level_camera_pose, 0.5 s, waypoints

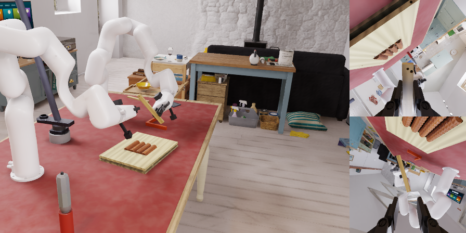R -174 485 1336, 27 22 94, -91 38 17, 36. L -61 564 1544, -24 25 -94, 73 -59 -35, 19. Camera 713, 1 35 94, 100 -4 0
R456621584527522594409538517036 L485641636476525406573441465019

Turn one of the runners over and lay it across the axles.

R461616588524501597416550521036 L480639609475501403584450479010
